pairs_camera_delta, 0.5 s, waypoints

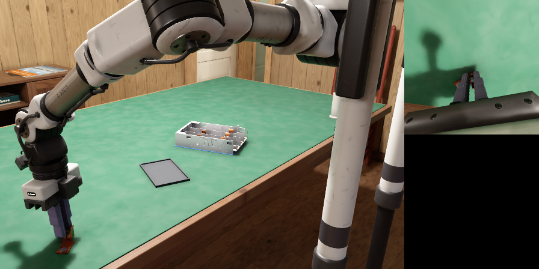R -280 189 753, 7 94 33, 31 -33 89, 11. Base. Camera 1224, 0 -94 -35

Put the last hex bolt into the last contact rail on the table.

position x=-2 y=+2 z=+2 rotation rx=-3.1 ry=+3.5 rz=-9.6 grip=-11
